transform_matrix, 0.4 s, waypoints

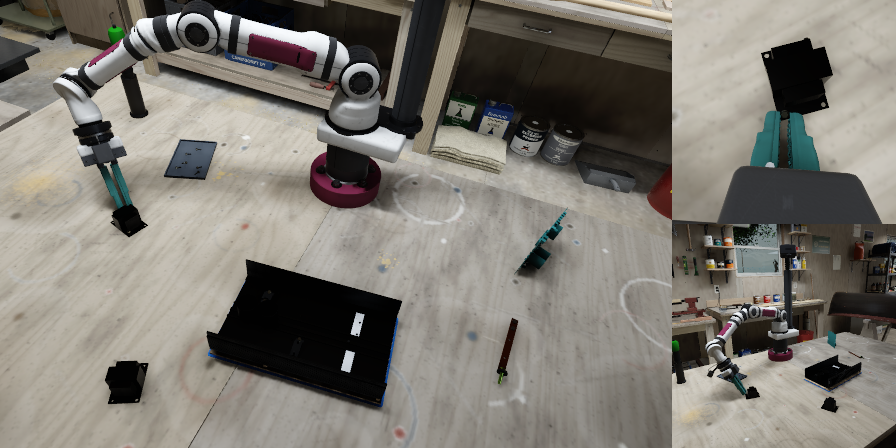R 297 -396 780, 26 39 -88, 82 -58 -1, 6. Camera 760 214 1432, -67 -20 -72, -36 93 8
matrix: 0.515 0.816 0.263 0.297 0.715 -0.578 0.393 -0.396 0.473 -0.014 -0.881 0.780; gripper: 0.006

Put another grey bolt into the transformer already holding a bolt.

matrix: 0.516 0.816 0.259 0.297 0.716 -0.577 0.392 -0.398 0.470 -0.017 -0.883 0.778; gripper: 0.000
